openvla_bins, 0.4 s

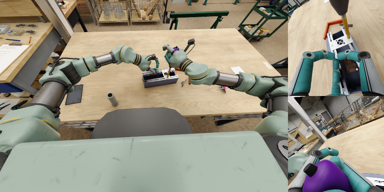R 112 -262 535, -55 -70 46, 40 26 88, 10, tips 0 -1 137, -14 -8 56, 18 -12 84. L 88 -179 638, 79 16 59, 24 81 -54, 8, tips 0 12 133, 10 -6 132, -10 -6 132. Base. Camera 571, 0 -49 -87

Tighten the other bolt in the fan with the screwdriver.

128 128 128 128 128 128 0 128 129 128 128 128 128 128 128 128 128 128 128 128 128 128 13 128 128 128 128 128 128 128 128 128 128 128 128
